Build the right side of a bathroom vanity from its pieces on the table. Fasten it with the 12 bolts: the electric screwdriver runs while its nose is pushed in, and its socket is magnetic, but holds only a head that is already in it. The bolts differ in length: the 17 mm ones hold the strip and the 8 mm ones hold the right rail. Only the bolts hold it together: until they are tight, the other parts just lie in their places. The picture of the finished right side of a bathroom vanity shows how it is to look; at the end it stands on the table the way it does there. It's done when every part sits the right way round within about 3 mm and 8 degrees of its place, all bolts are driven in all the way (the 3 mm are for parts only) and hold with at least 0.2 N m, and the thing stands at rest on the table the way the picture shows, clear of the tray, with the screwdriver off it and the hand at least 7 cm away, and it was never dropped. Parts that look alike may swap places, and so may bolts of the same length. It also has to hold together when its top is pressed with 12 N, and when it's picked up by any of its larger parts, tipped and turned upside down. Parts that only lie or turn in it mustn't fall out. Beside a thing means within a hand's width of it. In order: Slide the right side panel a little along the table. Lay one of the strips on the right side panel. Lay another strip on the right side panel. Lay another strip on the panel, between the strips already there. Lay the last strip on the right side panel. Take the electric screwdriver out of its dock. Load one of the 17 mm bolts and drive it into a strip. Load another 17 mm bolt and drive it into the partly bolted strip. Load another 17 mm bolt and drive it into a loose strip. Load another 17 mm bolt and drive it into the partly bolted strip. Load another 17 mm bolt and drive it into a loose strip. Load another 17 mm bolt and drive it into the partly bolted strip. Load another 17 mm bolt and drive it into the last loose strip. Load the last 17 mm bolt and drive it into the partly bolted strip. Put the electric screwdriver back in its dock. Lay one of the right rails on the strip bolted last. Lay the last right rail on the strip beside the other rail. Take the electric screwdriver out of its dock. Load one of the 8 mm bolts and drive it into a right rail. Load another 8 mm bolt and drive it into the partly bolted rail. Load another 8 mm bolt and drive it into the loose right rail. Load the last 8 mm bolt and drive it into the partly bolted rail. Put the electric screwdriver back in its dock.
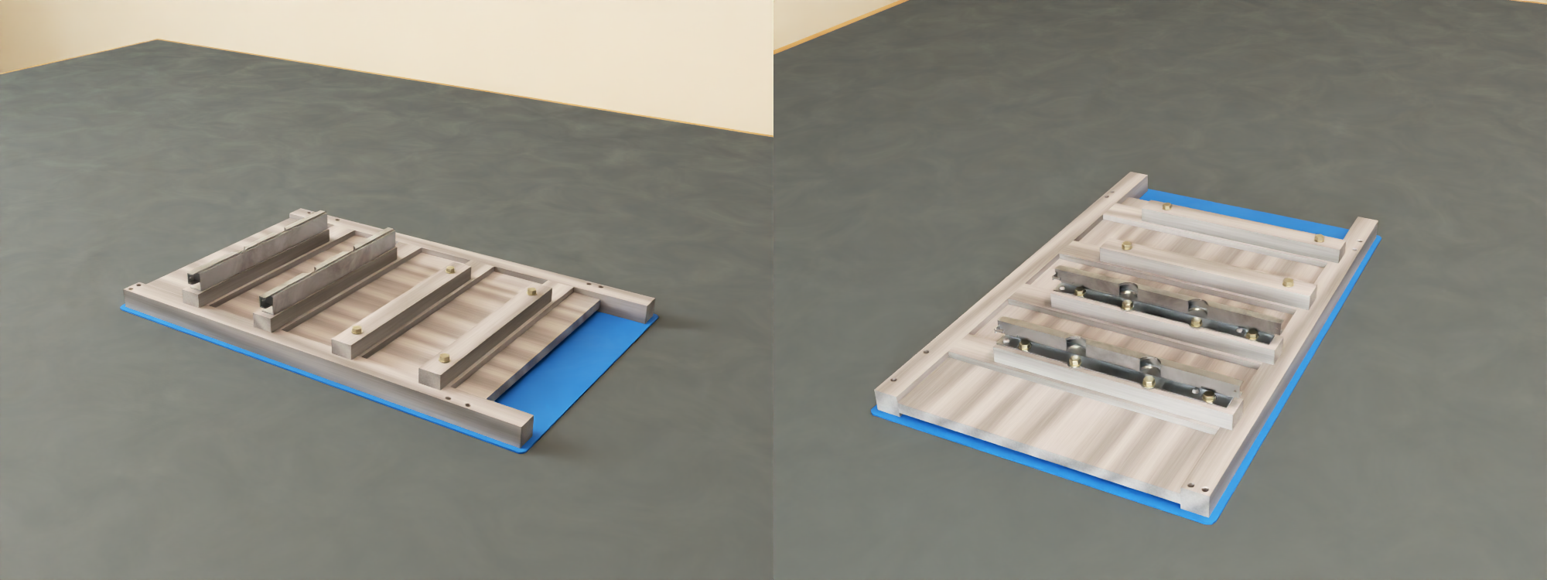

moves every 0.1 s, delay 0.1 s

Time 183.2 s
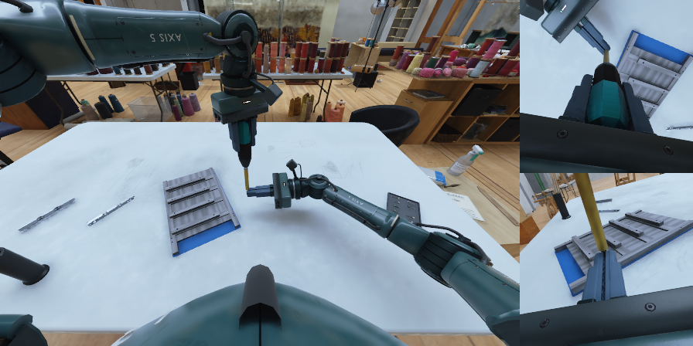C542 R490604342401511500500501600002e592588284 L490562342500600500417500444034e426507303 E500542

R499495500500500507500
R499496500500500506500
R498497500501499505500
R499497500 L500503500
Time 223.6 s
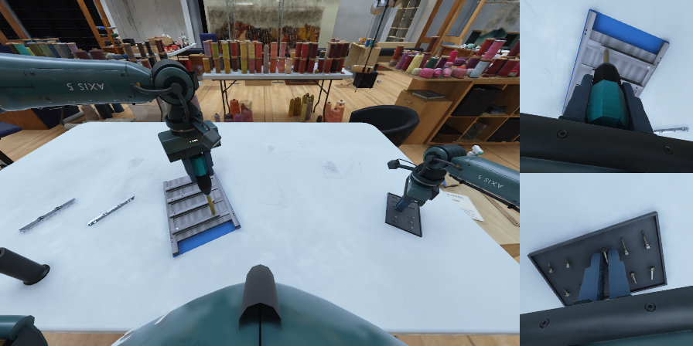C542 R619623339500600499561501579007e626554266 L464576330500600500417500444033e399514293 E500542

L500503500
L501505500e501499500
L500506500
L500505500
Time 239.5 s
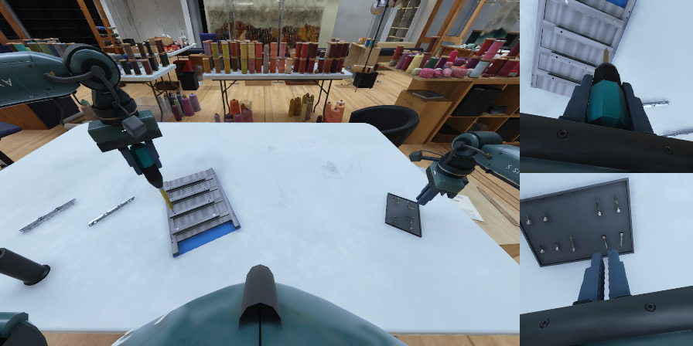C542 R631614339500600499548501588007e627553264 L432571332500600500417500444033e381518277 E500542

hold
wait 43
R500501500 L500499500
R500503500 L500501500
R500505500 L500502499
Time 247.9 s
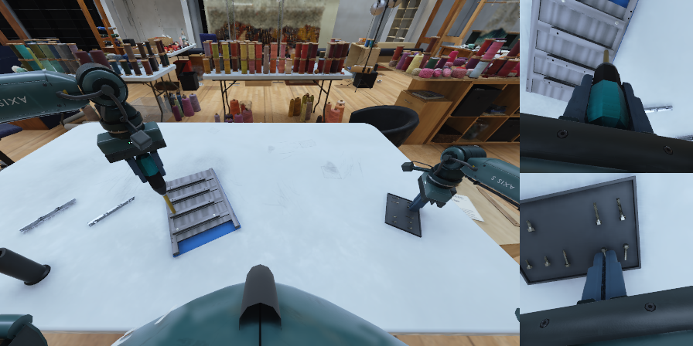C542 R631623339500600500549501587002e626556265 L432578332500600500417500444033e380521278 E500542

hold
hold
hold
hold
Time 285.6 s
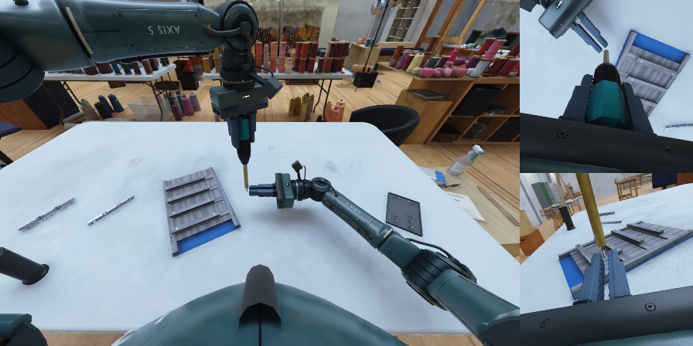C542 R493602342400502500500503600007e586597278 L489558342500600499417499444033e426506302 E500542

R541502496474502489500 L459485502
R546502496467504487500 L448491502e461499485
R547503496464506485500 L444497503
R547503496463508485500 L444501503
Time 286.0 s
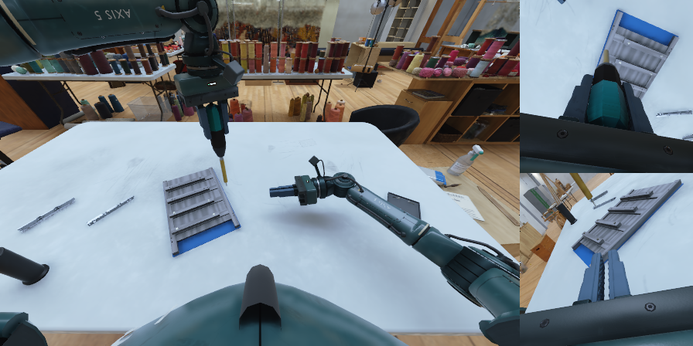C542 R510604340402518501508541591007e600589276 L471553343500600500417500444033e414505298 E500542

R547503497463511484500 L444505503
R547502496463513484500 L445506503e467509481
R547502496463515484500 L445508502
R547503496464518484500 L447511502
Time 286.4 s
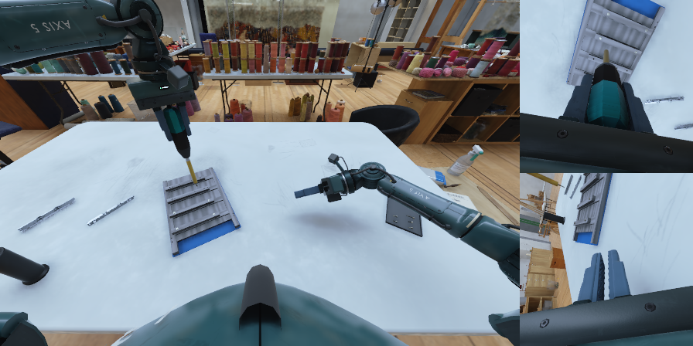C542 R530605339409540501534577554007e614574273 L448556345500600499417500444033e399509291 E500542

R546503497466520484500 L449516502
R546503497466522484500 L454520502e478513484
R546503497467524483500 L468521502
R547503496469526483500 L483519501
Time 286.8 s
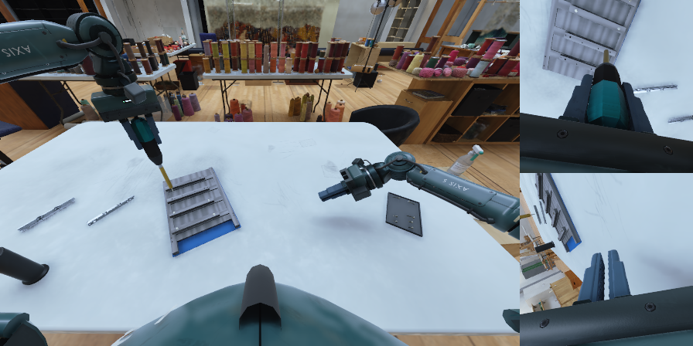C542 R550606337420561501561580499007e622563269 L427563346500600499417500444033e388515284 E500542

R547503496471528484500 L494513501
R547503496472530484500 L499508500
R547503496474532483500e507482491 L501505500
R547503496476533483500 L500503500
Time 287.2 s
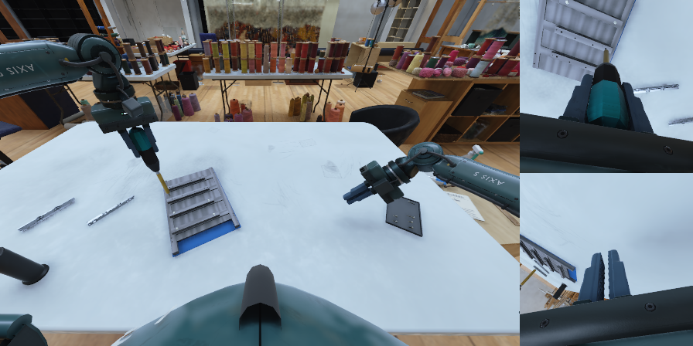C542 R569607335437578501564552443007e626555264 L425569346500600499417499444033e385518282 E500542

R547503496479535483500 L500501500
R546504495481535483500
R546502496483537483500
R547502496485538483500
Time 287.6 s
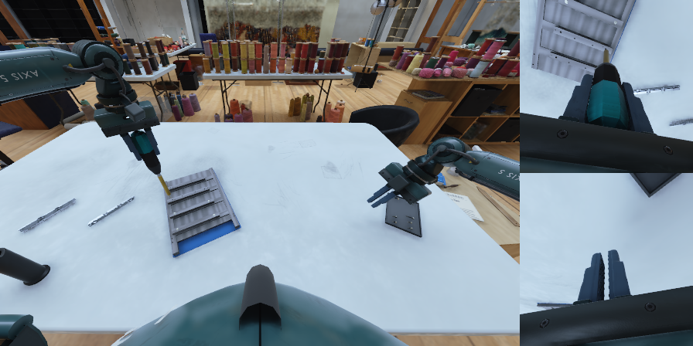C542 R589609333459591502533516407007e629550260 L425571346500600499417499444033e385519283 E500542

R547502497488539483500
R548504497490540483500
R547505497492541484500
R543506496495538485500
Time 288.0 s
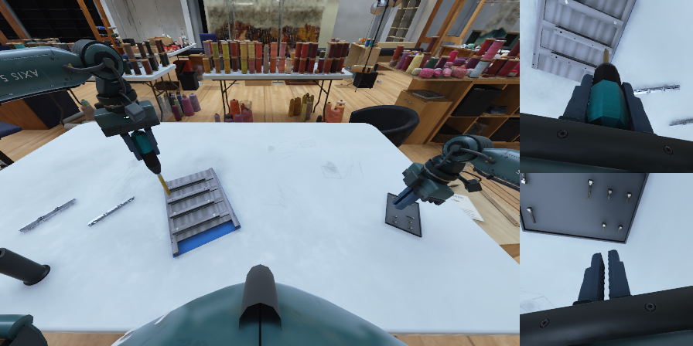C542 R609611332483599502478498403007e630547258 L425571346500600499417499444033e385518283 E500542

R534507496497530487500
R523506498499520491500
R510504500500509496500
hold
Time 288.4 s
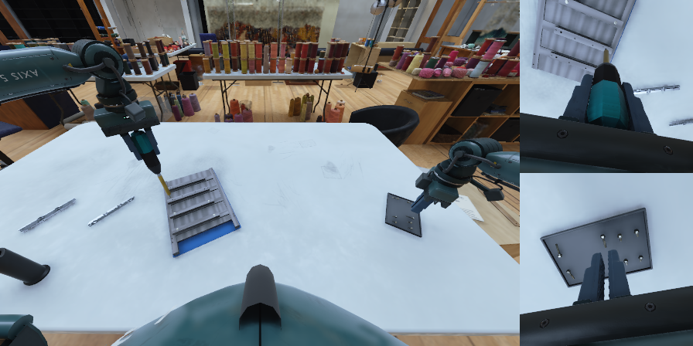C542 R622613331500600501442501418007e630547256 L425571346500600499417499444033e385518283 E500542

hold
hold
hold
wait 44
R500502500 L500500500
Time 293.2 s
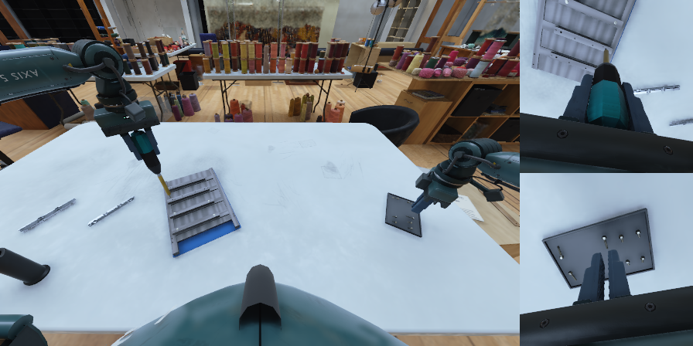C542 R622613331500600501442501418007e630547256 L425571346500600499417499444033e385518283 E500542

R500504500 L500501500
R500506500 L500502500
R500506500 L500502499
R500505500 L500502499
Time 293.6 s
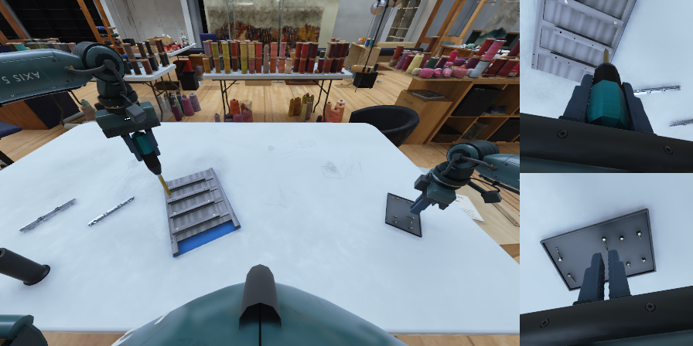C542 R622615331500600501442501418007e630548257 L425572346500600499417499444033e385519283 E500542

R500505500 L500501500
R500506500 L500500500
R500507500 L500500500
R500506500 L500500500
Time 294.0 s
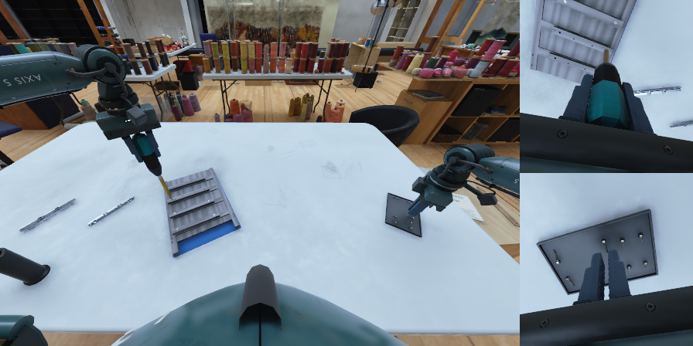C542 R622617331500600501442501418007e630548257 L425573346500600499417499444033e385519283 E500542

R500506500 L500500500
R500506500 L500501500
R500506500 L501501500
R500506500 L500502500
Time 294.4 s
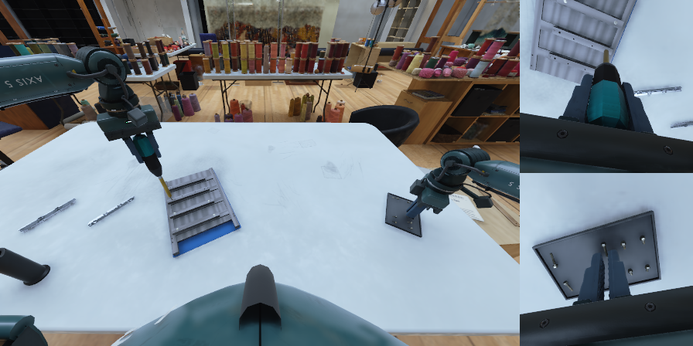C542 R622620331500600501442501418007e630549257 L425574346500600499417500444033e385519283 E500542

R500506500 L500502500
R500506499 L500503499
R500505499 L500503499
R501504500 L500503500
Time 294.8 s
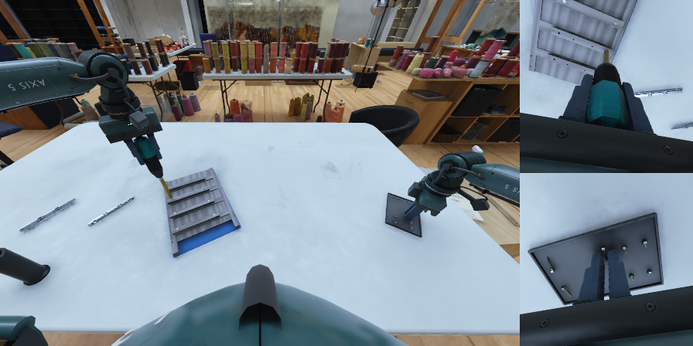C542 R622623331500600501442501418007e630550258 L425575346500600499417500444033e385520283 E500542

L500502500
R500501500 L500501500
L501501500
hold
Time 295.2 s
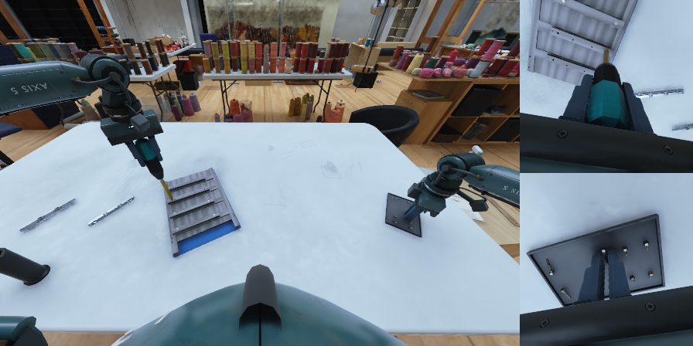C542 R622623331500600501442501418007e630550258 L425577346500600499417500444033e384521283 E500542

hold
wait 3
R500501500500500500493
L500500501
L500500502
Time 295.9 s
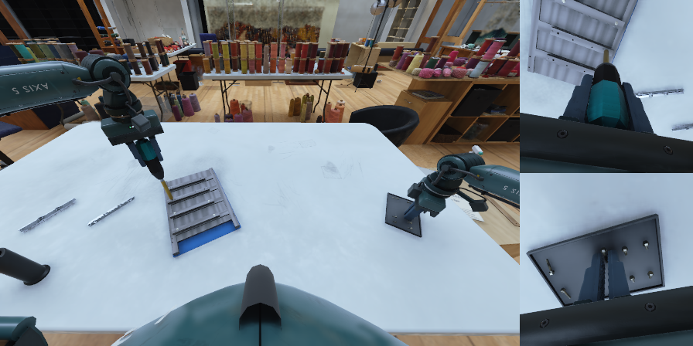C542 R622623331500600501442501418003e630550258 L425577346500600499417499444033e385521283 E500542

L500500503
hold
L500499499
L500499498
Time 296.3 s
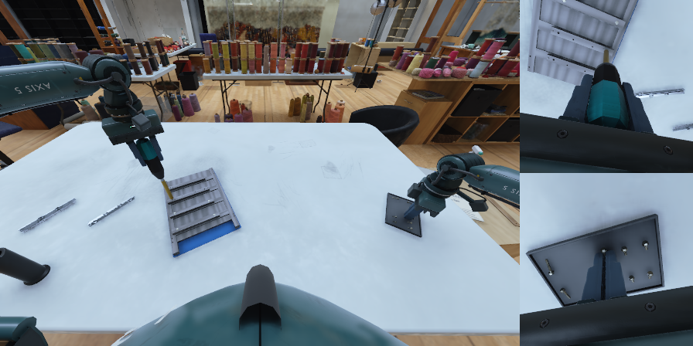C542 R622623331500600501442501418002e630550258 L425577347500600499417499444033e385521284 E500542

L500499498
hold
hold
hold
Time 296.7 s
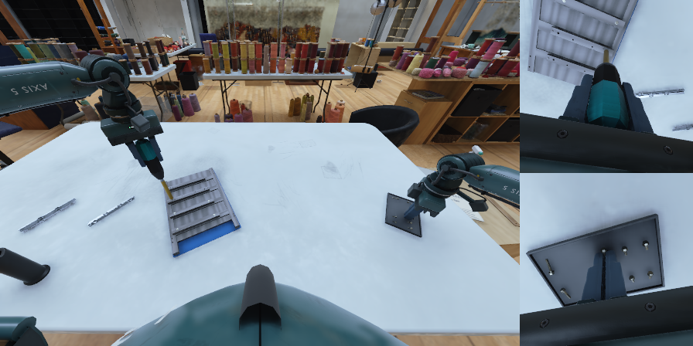C542 R622623331500600501442501418002e630550258 L425577346500600500417500444033e384521283 E500542

hold
hold
hold
L500501500
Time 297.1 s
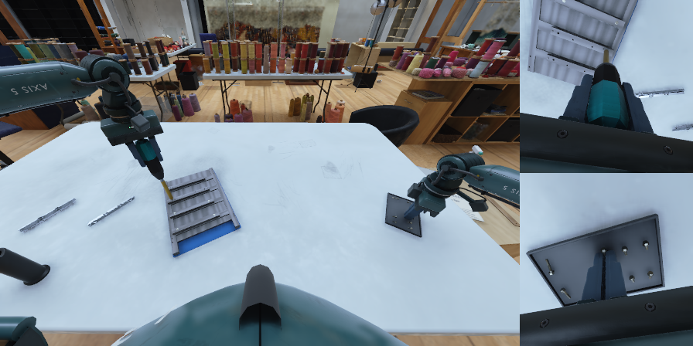C542 R622623331500600501442501418002e630550258 L425577346500600500417500444033e384521283 E500542

L500503500
L500505500
L500506500
hold
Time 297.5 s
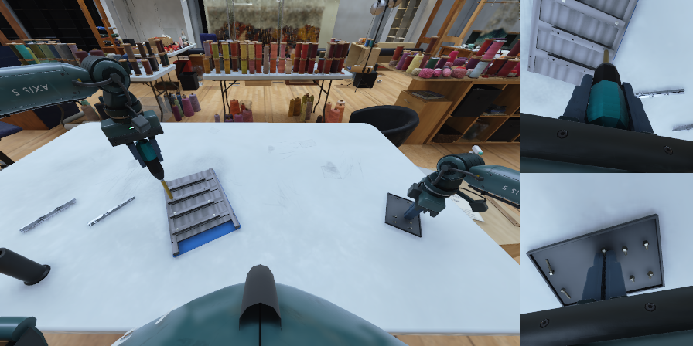C542 R622623331500600501442501418002e630550258 L425577346500600500417500444033e384521283 E500542

hold
hold
L500505499
hold
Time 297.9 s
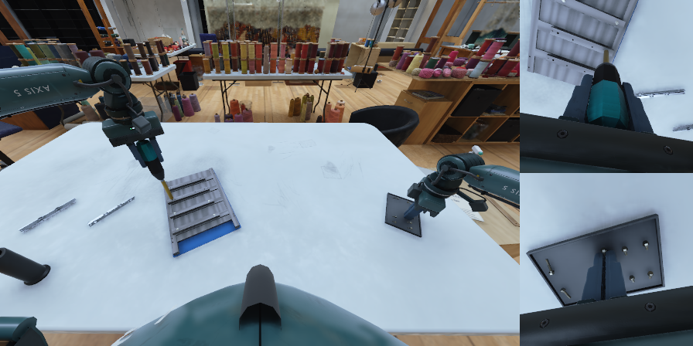C542 R622623331500600501442501418002e630550258 L425577346500600500417500444033e384521283 E500542

hold
hold
hold
hold
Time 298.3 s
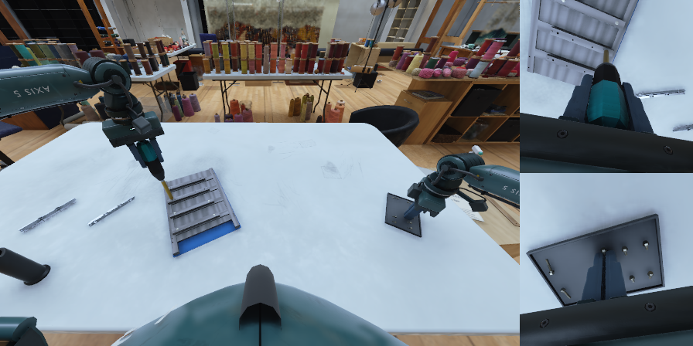C542 R622623331500600501442501418002e630550258 L425578346500600500417500444033e384521283 E500542

L500504500
hold
hold
hold
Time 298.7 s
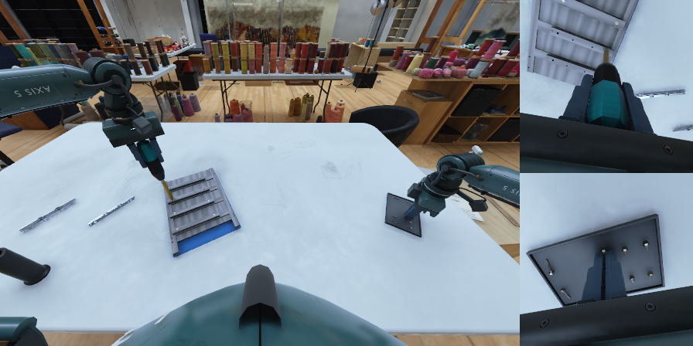C542 R622623331500600501442501418002e630550258 L425578346500600500417500444033e384521283 E500542

R500499500
R500496500 L500505500
R497490501500498501500
R488483501500492503500
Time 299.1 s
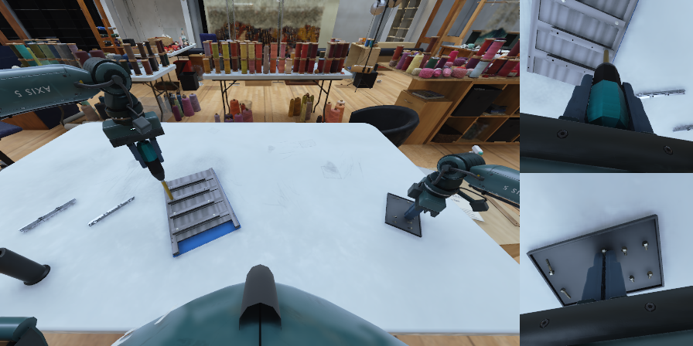C542 R622623331500600501442501418002e630550258 L425578346500600500417499444033e384521283 E500542

R477480502501483507500
R465482503502472511500 L499505499
R455484504504464514500e499497505
R451488504506462515500
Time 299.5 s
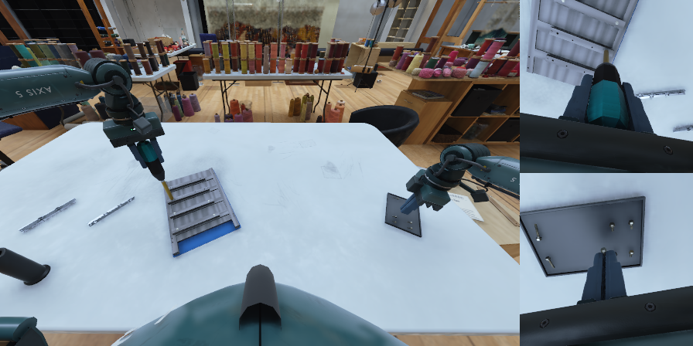C542 R610615332488599502470498405002e630548258 L425578346500600500417500444033e384522283 E500542

R450490503508462515500
R449493503510462515500
R449494504513462515500
R450495504515463516500
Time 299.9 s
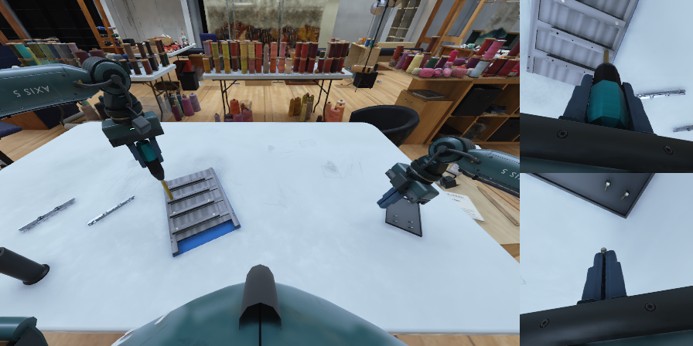C542 R592610333469595502518507402002e629549261 L425577346500600500417500444033e384521283 E500542

R451495504517464516500
R450495504519465515500
R451495504521466515500 L500505500
R452496504523467515500
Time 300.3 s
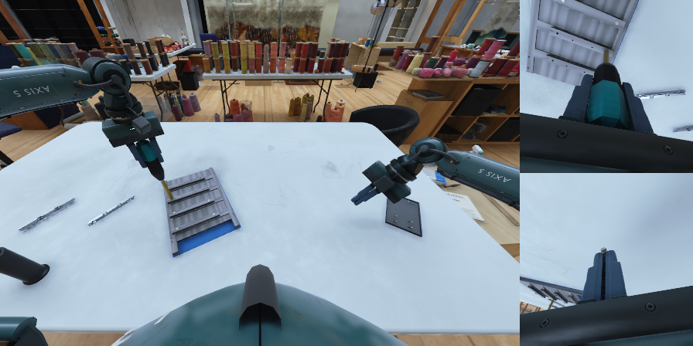C542 R571608335448585501559538429002e626552265 L425578346500600500417500444033e384521283 E500542

R452496504525469515500e492512512
R452497504526471515500 Le499500499
R451497504528472515500
R451498503530473516500
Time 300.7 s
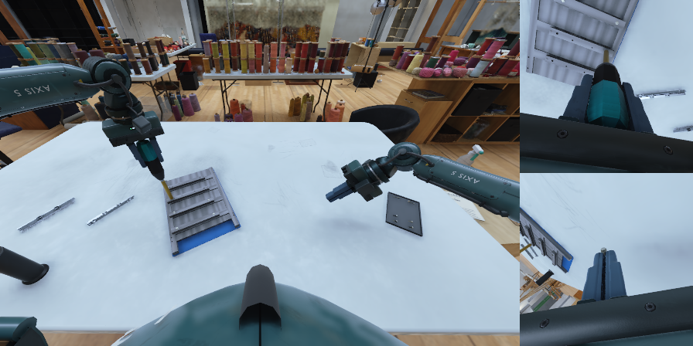C542 R550606337430571501570569479002e623557270 L425578346500600500417500444033e384521283 E500542

R452498503531475515500
R452496505532477515500
R452496505533479515500 L499505499
R453497504535480515500
